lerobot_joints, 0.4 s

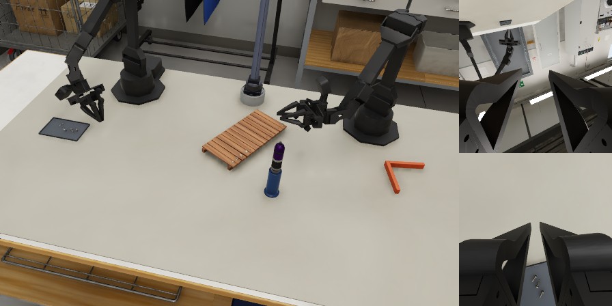R joints -21 -7 133 40 53 -134, 366 -477 80, 29 44 -85, 96 -9 27, 11. L joints 35 0 141 138 59 10, 333 134 196, 34 -94 1, 91 33 26, 36. Camera 1261 138 887, -72 -12 -69, -21 98 4
{"right_j1.pos": -21.2, "right_j2.pos": -6.5, "right_j3.pos": 133.3, "right_j4.pos": 39.6, "right_j5.pos": 53.4, "right_j6.pos": -133.8, "right_grip.pos": 17, "left_j1.pos": 35.4, "left_j2.pos": 0.3, "left_j3.pos": 140.7, "left_j4.pos": 138.4, "left_j5.pos": 59.2, "left_j6.pos": 9.8, "left_grip.pos": 54}

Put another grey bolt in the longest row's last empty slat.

{"right_j1.pos": -34.1, "right_j2.pos": 1.7, "right_j3.pos": 127.6, "right_j4.pos": 40.5, "right_j5.pos": 59.6, "right_j6.pos": -130.6, "right_grip.pos": 17, "left_j1.pos": 35.4, "left_j2.pos": 0.3, "left_j3.pos": 140.7, "left_j4.pos": 138.4, "left_j5.pos": 59.2, "left_j6.pos": 9.8, "left_grip.pos": 54}
